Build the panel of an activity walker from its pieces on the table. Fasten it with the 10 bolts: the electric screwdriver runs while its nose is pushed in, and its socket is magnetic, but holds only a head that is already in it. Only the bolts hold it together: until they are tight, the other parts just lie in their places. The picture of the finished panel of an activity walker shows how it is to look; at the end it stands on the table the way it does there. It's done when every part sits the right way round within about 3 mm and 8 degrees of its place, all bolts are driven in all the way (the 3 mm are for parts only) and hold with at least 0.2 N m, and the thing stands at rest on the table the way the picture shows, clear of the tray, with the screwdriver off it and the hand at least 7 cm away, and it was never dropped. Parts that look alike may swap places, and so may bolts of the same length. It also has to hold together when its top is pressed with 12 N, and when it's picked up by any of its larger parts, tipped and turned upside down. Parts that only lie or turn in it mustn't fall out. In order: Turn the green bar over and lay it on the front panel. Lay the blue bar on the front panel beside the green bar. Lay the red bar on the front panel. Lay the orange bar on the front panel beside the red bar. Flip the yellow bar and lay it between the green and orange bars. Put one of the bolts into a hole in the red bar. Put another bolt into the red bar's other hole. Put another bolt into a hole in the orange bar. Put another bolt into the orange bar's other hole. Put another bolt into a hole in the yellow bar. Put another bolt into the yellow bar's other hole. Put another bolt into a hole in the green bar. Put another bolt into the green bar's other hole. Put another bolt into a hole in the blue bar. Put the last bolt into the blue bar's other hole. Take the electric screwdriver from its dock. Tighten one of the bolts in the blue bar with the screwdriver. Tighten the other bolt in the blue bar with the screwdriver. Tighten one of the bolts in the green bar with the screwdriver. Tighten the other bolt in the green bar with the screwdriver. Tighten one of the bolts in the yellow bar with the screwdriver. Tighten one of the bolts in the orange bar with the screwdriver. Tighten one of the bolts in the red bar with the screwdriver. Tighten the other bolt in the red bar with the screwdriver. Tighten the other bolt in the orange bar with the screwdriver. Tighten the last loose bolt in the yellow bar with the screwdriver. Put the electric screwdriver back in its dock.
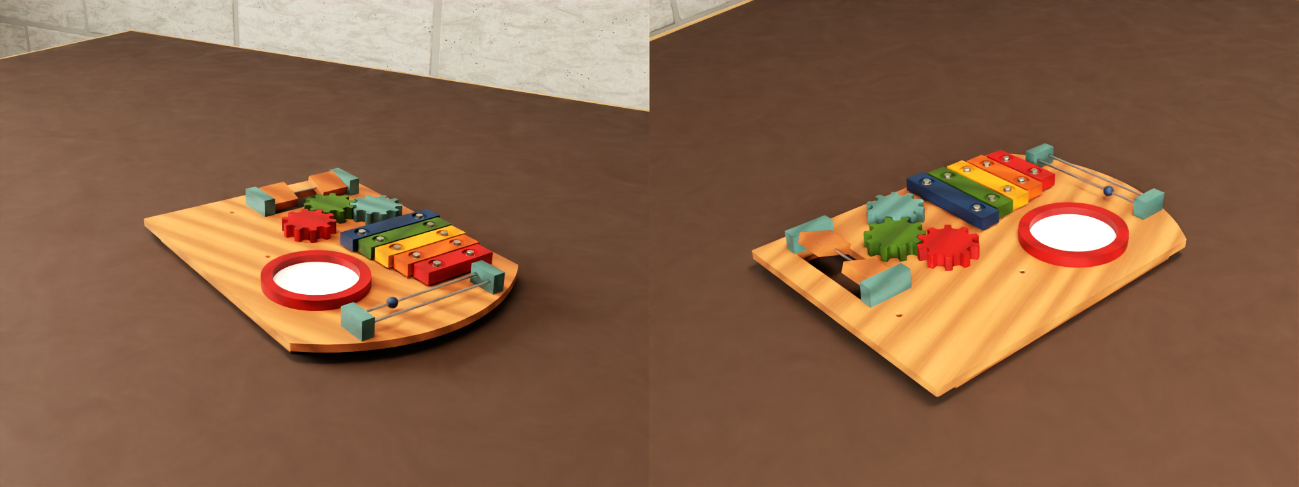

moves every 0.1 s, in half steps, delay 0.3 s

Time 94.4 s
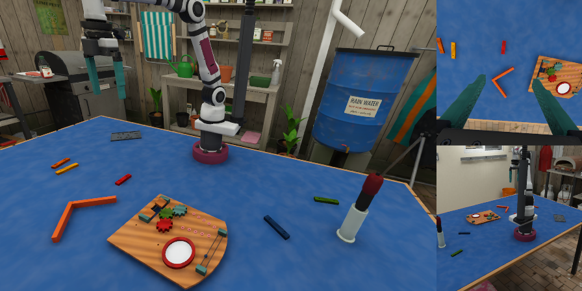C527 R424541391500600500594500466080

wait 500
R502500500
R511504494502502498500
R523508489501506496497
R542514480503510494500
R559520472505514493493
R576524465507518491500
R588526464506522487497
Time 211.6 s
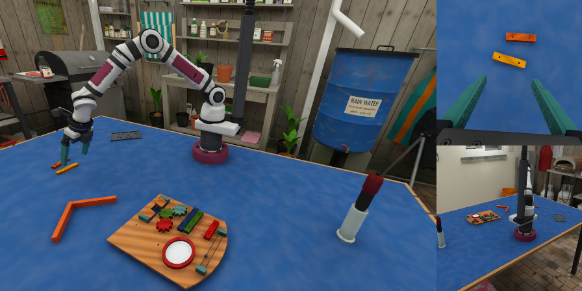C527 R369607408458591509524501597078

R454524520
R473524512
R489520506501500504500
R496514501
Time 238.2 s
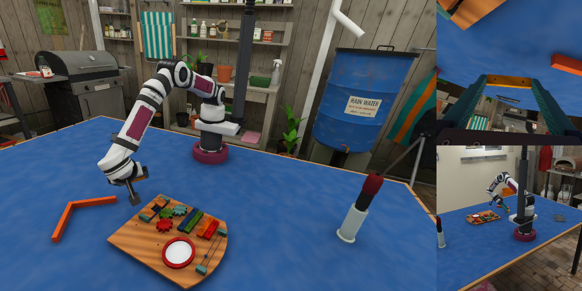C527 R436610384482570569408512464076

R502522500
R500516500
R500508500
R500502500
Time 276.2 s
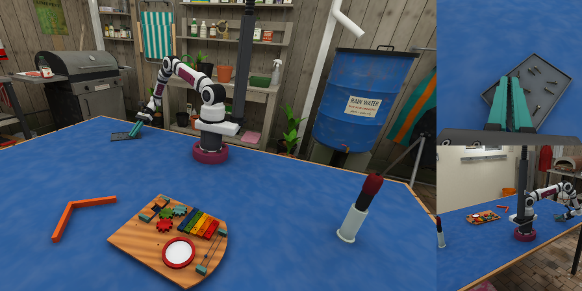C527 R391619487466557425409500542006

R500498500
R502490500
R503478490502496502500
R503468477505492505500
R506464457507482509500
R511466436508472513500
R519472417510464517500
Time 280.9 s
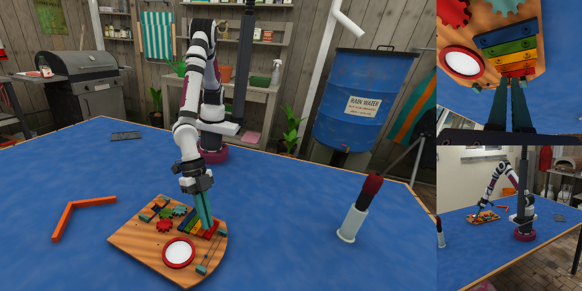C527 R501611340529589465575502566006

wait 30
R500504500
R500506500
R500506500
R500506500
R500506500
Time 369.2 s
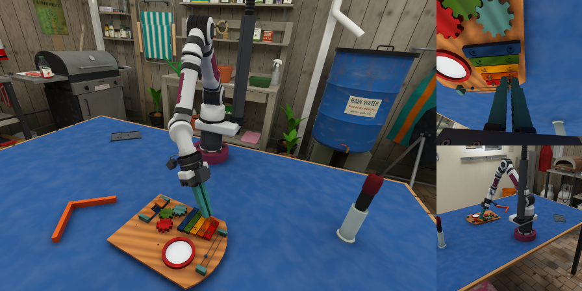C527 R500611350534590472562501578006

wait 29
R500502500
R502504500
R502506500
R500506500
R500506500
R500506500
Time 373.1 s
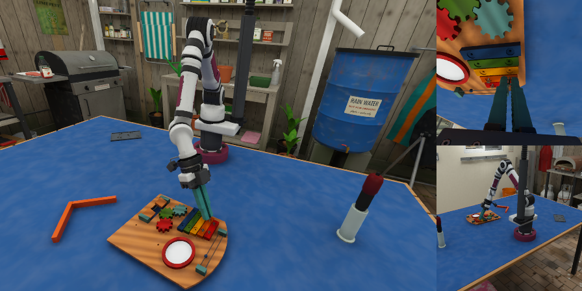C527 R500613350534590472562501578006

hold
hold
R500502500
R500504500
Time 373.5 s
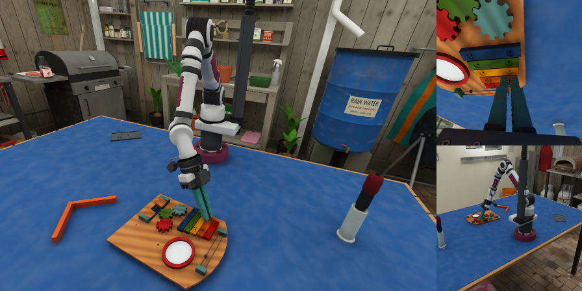C527 R500613350534590472562501578006

R500504500
hold
hold
hold
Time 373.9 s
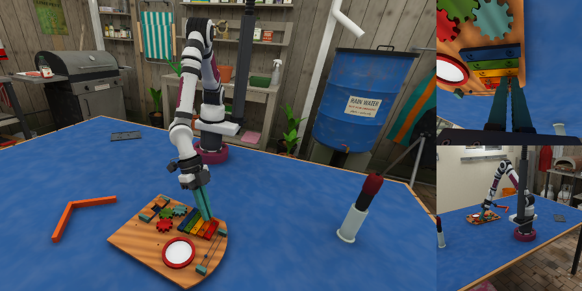C527 R500613350534590472562501578006

hold
R500500500500500500509
hold
R500500500500500500515
R500500500500500500504
hold
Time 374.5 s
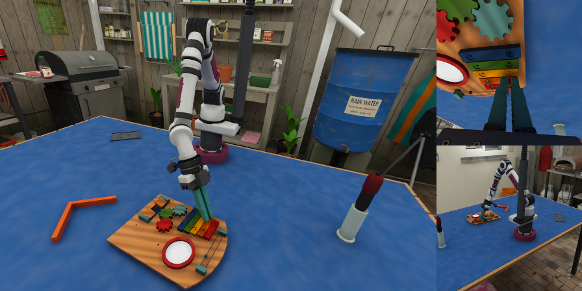C527 R500614350534590472562501578006

hold
hold
hold
hold
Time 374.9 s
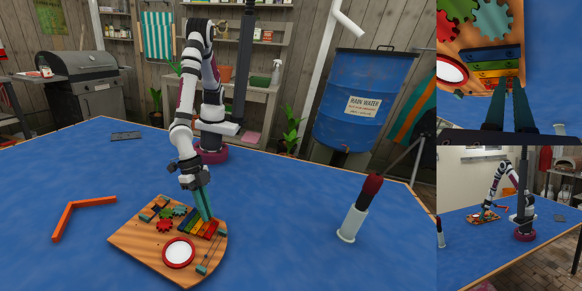C527 R500614350534590472562501578011

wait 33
R502500498
R503500495
R507500495
R509500493
R507500493
R505500495
hold
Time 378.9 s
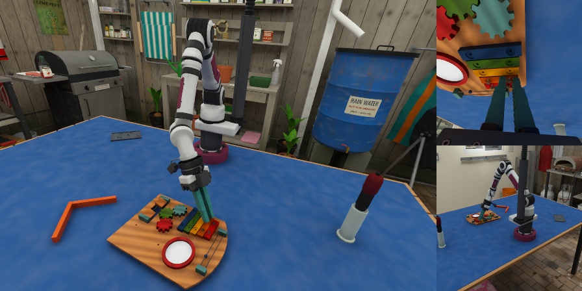C527 R501614350534590472562501578011

hold
R500500500500500500490
hold
hold
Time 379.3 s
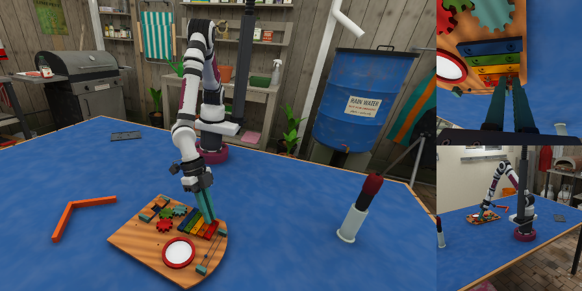C527 R502614349534590472562501578011

hold
hold
hold
hold
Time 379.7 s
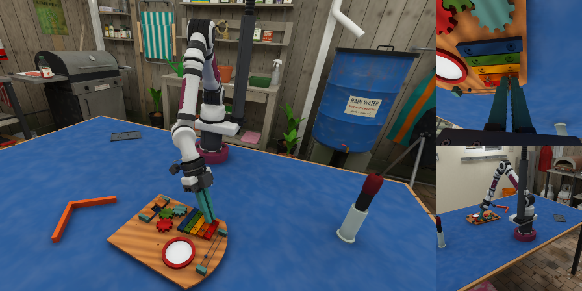C527 R502614349534590472562501578006

hold
hold
hold
hold
hold
R500502500
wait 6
R500502502
hold
R498502502
hold
R498502500
hold
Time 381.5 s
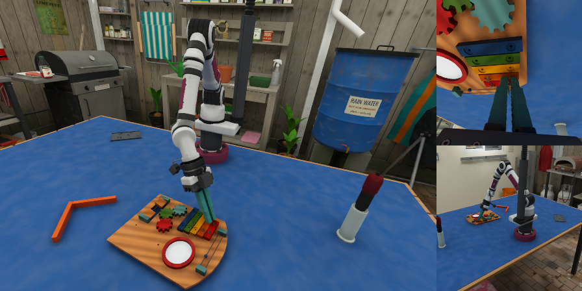C527 R502614349534590472563501578006

R500502500
R502502500500500500509
hold
R500502502500498500514
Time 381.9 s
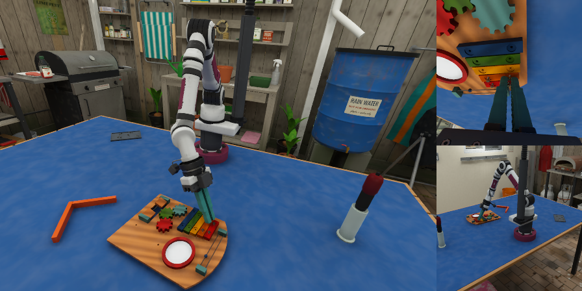C527 R502614349534590472562501578006

R500500502500498500504
hold
hold
hold
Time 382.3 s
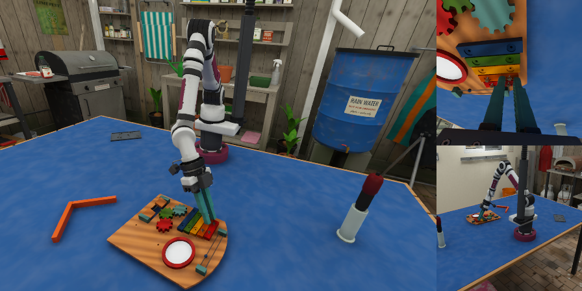C527 R502614349534590472562501578020

hold
hold
hold
hold
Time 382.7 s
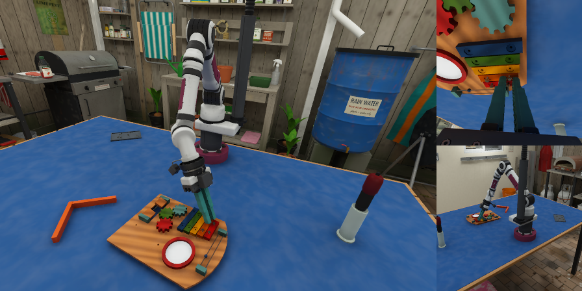C527 R502614349534590472562501579010

hold
hold
hold
hold
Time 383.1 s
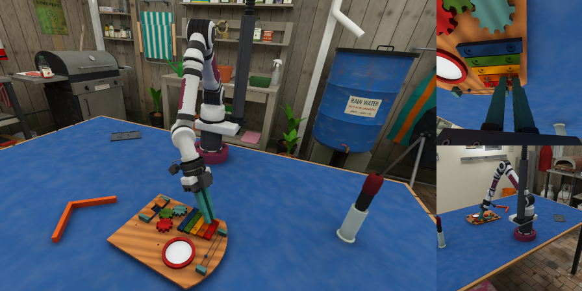C527 R502614349534590472562501579010

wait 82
R500498500
R500494500
R496486503502502498500
R489476506502506498500
R477468509503516495500
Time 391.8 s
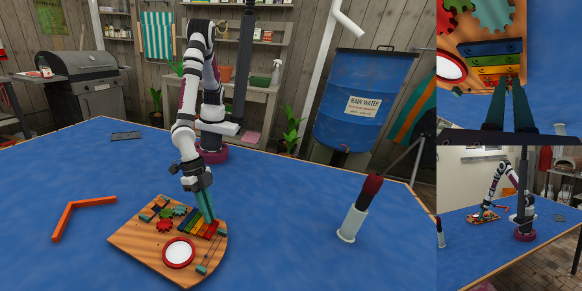C527 R502613349534590472562501579010

R460468518509528491500
R445474526514540486500
R430484532518552483500
R422490537519558479500
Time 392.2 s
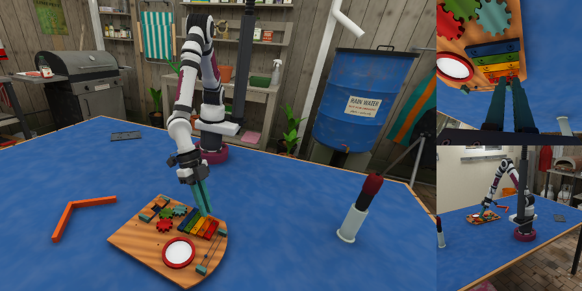C527 R498608351535589471569497573010

R419494539519562479500
R419496541519564479500
R421496543517564477500
R424496547517562477500
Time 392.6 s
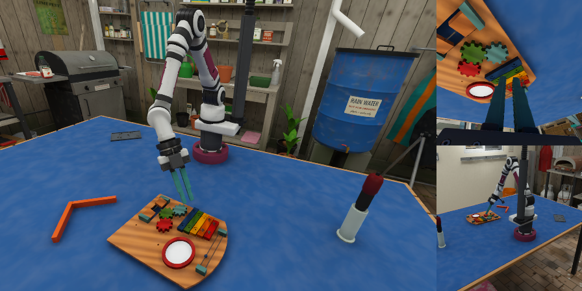C527 R483604358536588468589478540010

R424496549517562477500
R424498549515564478500
R424500553513564476500
R425500555513564476500
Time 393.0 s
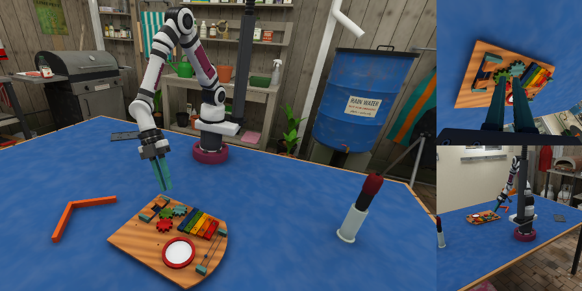C527 R466603367534586462591460492010

R427500556513564476500
R427502558511564474500
R427502560509564475500
R430502562509564475500
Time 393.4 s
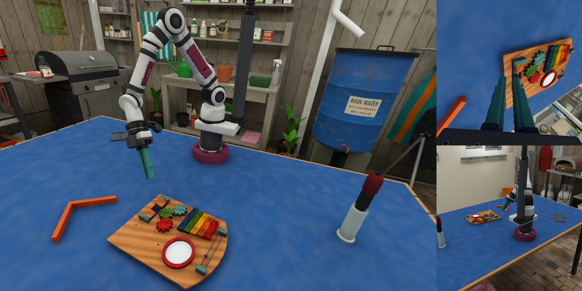C527 R450602379530584454568447449010

R430502566506562473500
R429504568504562473500
R429506572504564473500
R432506576502564473500
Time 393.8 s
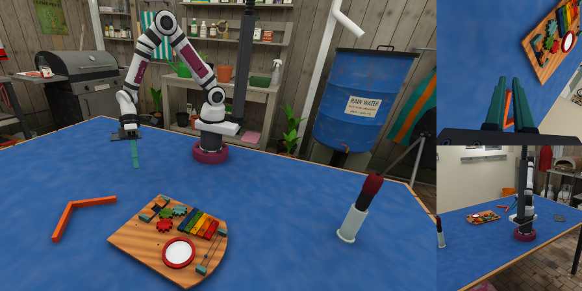C527 R434602392523581446525441423010

R432504578500564472500
R432504580498562472500
R435504584498562474500
R435506586496560474500
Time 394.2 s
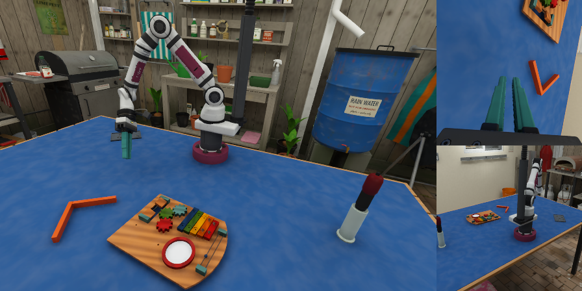C527 R419603408512577438475442423010

R435508588495560475500
R438508591493558475500
R444508592493556477500
R446508594491554477500
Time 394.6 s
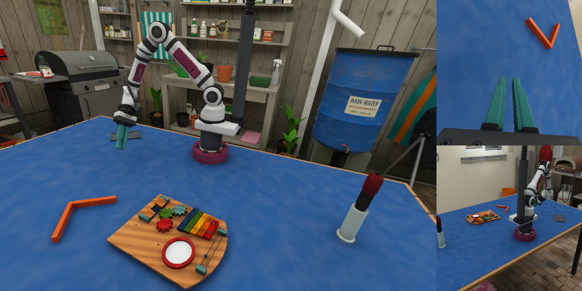C527 R405603426499574433433450446010

R448510596489554477500
R453512597489552479500
R457510599489552479500
R459510600487550480500
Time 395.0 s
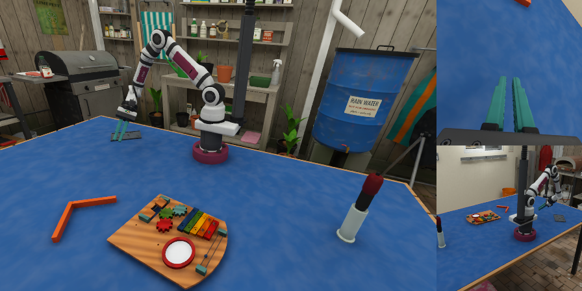C527 R393605446484570431409462482010

R461512602487548482500
R464514604485548482500
R468516603483548482500
R473518599486544486500
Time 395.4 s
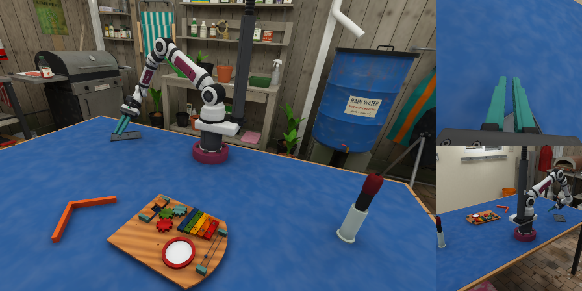C527 R384607468470567432405478520010

R479520586488538487500
R485522567488530489500
R490524546493520495500
R493524525498512498500
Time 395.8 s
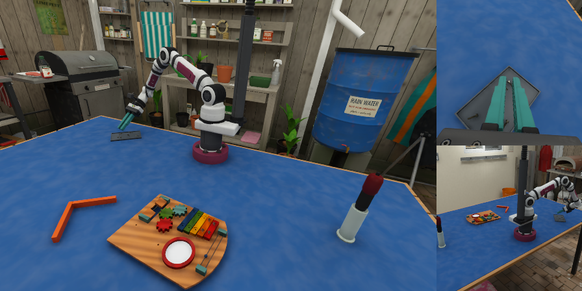C527 R378610489457564436415494552010

R497520510
R499512504
hold
hold
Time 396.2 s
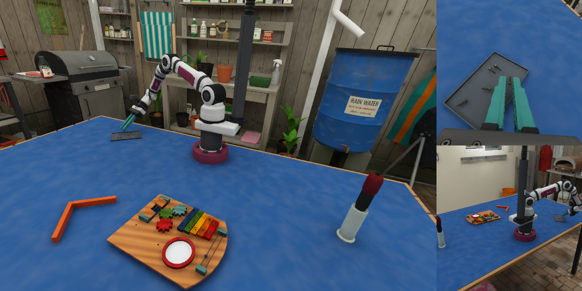C527 R376615498452562439422500562010

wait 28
R500502498
R498504498
R495508497
R495512495
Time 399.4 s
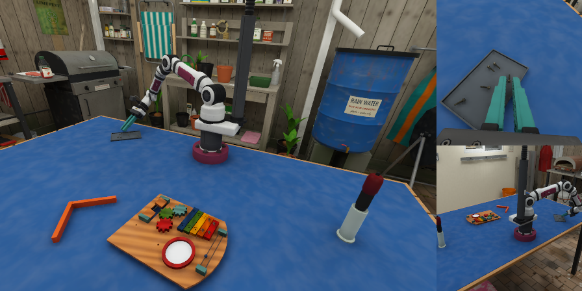C527 R376616498451563439422500562010

R495514493
R493512491
R493508493
R497504496
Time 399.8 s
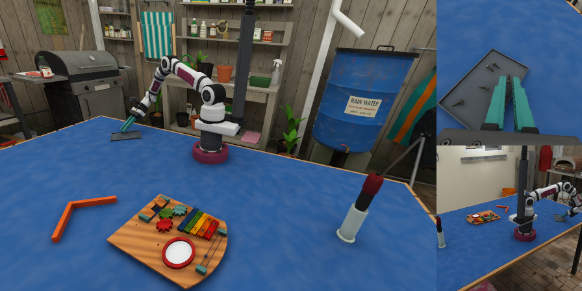C527 R375618497451563439422500562010

R500502498
R500502500
hold
hold
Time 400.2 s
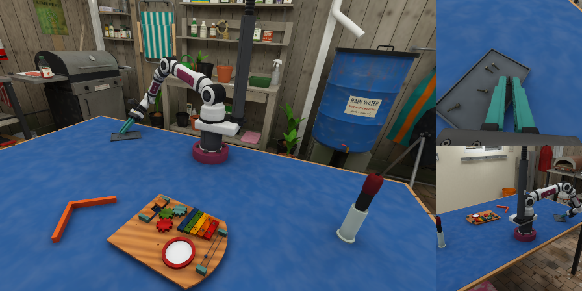C527 R374619496451563439422500562010

hold
R500502500500500498490
hold
hold
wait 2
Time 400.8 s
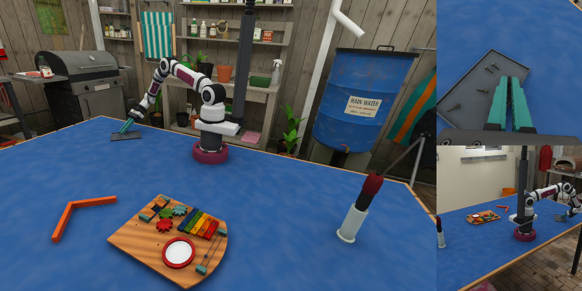C527 R374619496452563439422501562006

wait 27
R500498500
R500492500
R503480492502496502500
R507468481503492504500
R515464462505486505500
R524464440509476507500
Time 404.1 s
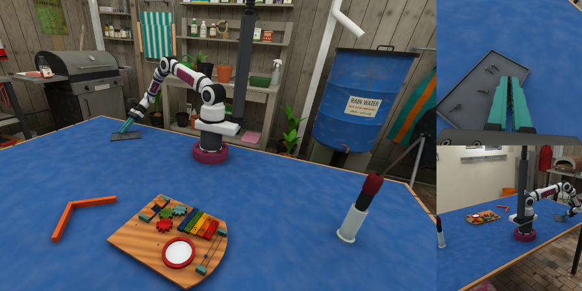C527 R374618495452563439422500562006

R532472423512468511500
R538480410512462513500
R544484405512458515500
R545486403514456516500
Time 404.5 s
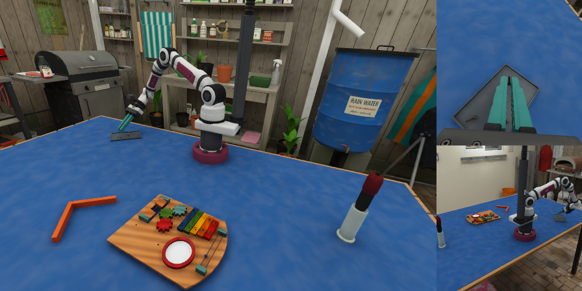C527 R378611486456565437415492552006

R547486403514454516500
R547486403512454516500
R550488404511452519500
R552490406511450521500
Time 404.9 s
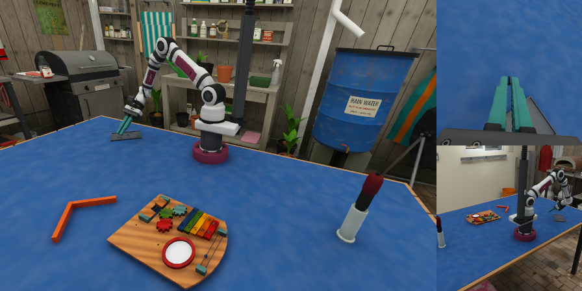C527 R387607465468568434405477522006

R552490408511448521500
R554490408509448523500
R556490410509446523500
R559490413509444525500
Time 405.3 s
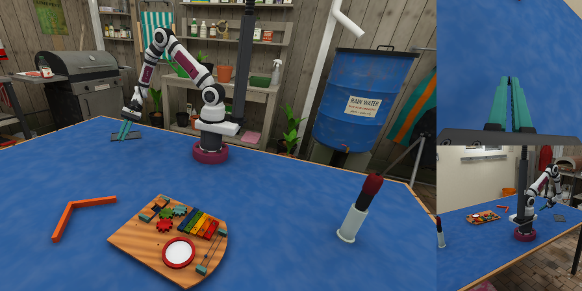C527 R398605445481571432408463486006

R561490415507440525500
R563492415505440525500
R563494417504438528500
R564496421502438528500
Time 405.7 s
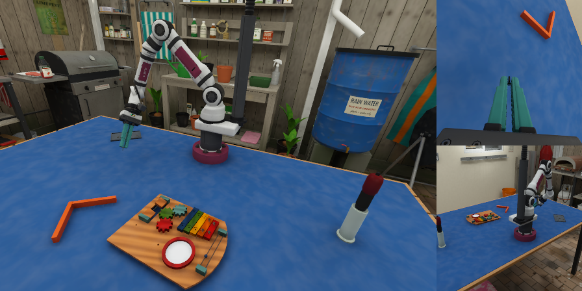C527 R410603425495575433430450449006

R564496423500438528500
R564498423500436528500
R562498425498438529500
R563496429496438529500
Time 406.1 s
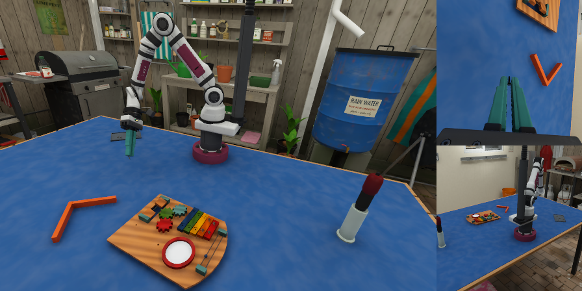C527 R424602408509578438471442424006

R563496431496438529500
R565498433494438527500
R566498435492438527500
R564498435492438527500
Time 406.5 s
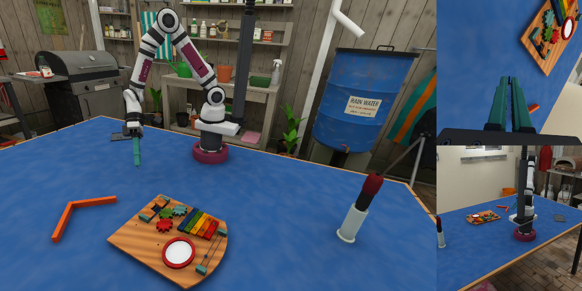C527 R438601392519581444521441422006

R564498435490438528500
R564498437488438528500
R566500437485438526500
R566500437485438526500
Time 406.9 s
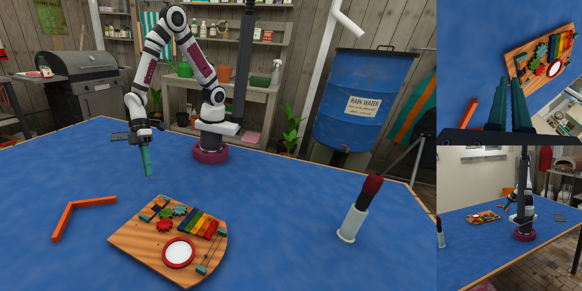C527 R452601378526584451565448445006

R566502438483438526500
R569502440483438526500
R570504438481440527500
R570504438481440525500
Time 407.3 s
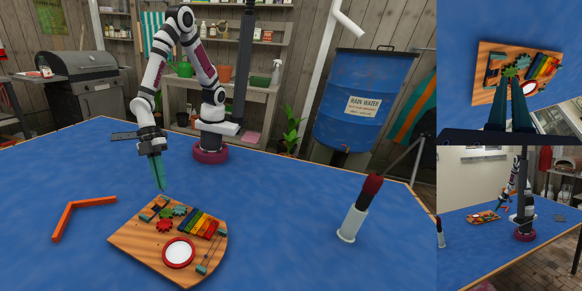C527 R466601364529585457591462486006

R567506442481442523500
R564510449481446523500
R551518459482458519500
R536524469487470512500
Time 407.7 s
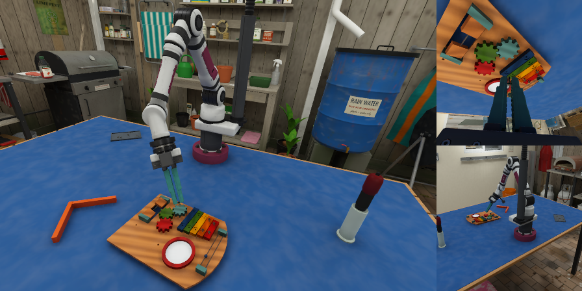C527 R481603351531586460593481532006

R522528481493482507500
R511526490497492505500
R503520495
R500512500
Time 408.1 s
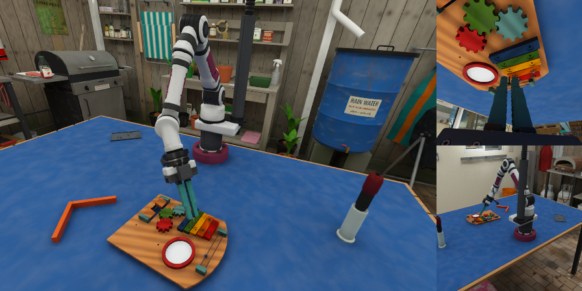C527 R491607344532586461581497558006

R500506500
hold
hold
hold
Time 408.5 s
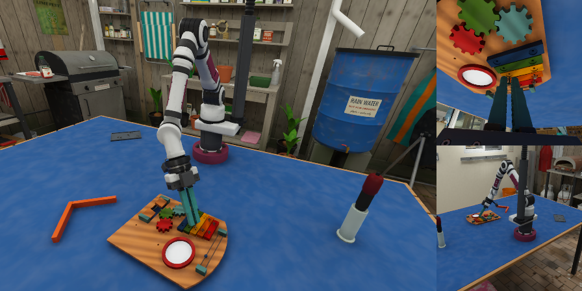C527 R491611343532586460580498560006

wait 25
R500502500
R500506498
R500506498
R500506500
R500506500
R500504500
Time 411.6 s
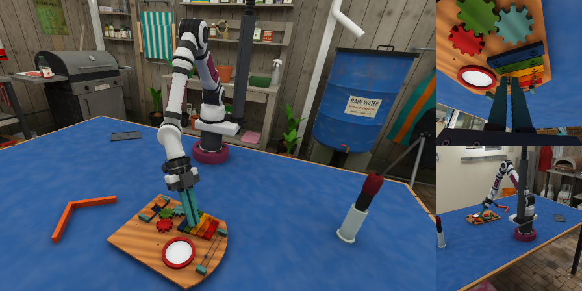C527 R492612343532586460580498560006

R500502500
hold
hold
hold
